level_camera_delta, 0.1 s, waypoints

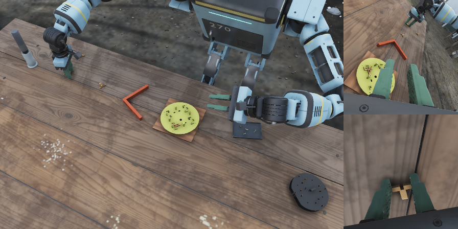R -501 1050 994, 0 100 1, -10 1 -99, 29. L 115 826 637, -84 34 41, 23 -47 85, 22. Base. Camera 1068, -2 82 58, 100 3 0

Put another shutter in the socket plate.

R502490499500500500471 L500500500 B500500500
